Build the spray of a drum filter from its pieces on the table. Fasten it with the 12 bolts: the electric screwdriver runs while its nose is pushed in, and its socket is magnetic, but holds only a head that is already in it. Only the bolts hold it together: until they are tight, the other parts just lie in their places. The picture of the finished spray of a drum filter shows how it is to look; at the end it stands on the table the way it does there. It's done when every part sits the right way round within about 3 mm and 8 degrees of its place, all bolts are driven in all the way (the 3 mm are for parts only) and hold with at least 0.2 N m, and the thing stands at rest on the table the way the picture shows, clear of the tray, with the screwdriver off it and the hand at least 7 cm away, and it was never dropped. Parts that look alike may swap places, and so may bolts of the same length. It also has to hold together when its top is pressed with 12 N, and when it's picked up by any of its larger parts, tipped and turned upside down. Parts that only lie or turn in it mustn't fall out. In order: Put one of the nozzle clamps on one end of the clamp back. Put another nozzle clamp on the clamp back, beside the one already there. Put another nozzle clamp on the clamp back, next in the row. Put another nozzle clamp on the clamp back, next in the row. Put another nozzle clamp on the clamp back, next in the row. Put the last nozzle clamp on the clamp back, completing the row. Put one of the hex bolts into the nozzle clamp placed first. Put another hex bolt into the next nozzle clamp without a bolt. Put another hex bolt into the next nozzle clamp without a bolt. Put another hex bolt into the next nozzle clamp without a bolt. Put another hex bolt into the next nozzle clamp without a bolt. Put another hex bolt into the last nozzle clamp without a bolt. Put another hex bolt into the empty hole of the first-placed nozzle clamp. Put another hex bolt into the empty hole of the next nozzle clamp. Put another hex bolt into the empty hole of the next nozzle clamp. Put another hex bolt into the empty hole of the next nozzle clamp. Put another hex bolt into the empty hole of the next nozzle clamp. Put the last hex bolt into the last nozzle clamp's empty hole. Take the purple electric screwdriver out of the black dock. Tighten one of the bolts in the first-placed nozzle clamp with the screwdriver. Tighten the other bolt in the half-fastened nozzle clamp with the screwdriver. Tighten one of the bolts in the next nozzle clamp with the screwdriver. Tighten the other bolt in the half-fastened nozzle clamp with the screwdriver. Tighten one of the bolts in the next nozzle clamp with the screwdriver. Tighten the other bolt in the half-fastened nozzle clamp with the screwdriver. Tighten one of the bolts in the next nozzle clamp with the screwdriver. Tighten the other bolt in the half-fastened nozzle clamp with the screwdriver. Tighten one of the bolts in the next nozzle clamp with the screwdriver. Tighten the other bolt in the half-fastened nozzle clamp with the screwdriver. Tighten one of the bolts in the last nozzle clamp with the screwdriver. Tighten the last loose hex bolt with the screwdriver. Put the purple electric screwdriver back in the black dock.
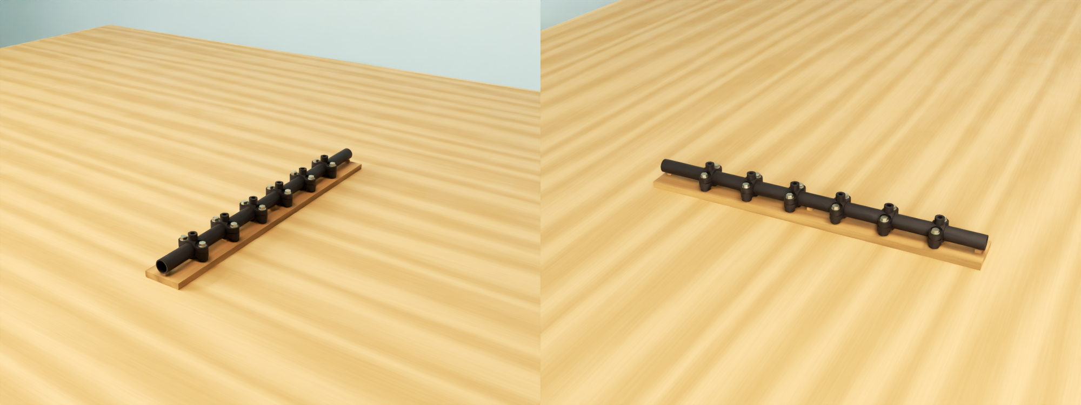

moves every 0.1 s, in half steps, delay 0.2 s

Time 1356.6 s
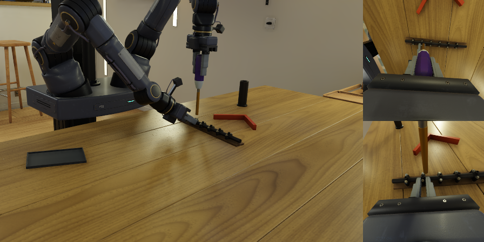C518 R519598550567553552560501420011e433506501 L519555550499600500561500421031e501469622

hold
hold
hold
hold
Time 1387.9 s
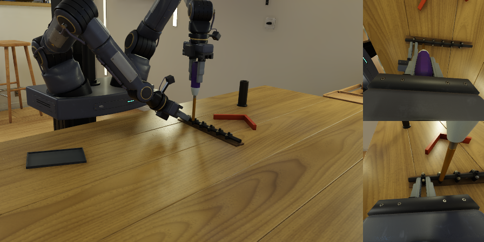C518 R512598559567553552560501420011e431507499 L517560549499600500561501421031e502470619

hold
L498506501
hold
hold
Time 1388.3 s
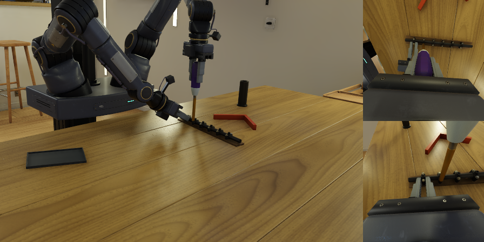C518 R512598559567553552560501420011e431507499 L517561549499600500561501421031e502470619

L500506503
hold
L498506501
hold
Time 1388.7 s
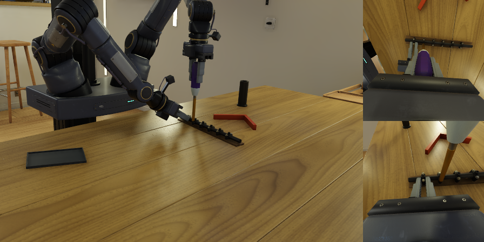C518 R512598559567553552560501420011e431507499 L517561549499600500561501421031e502470619

L498506501
hold
L500508503
hold
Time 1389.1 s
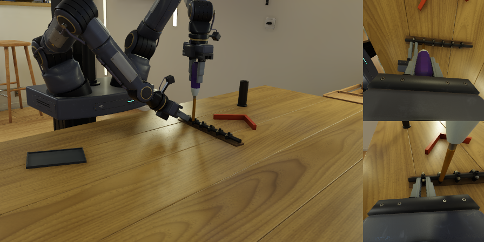C518 R512598559567553552560501420011e431507499 L517561549499600500561501421031e502470619

L498506501
hold
hold
hold
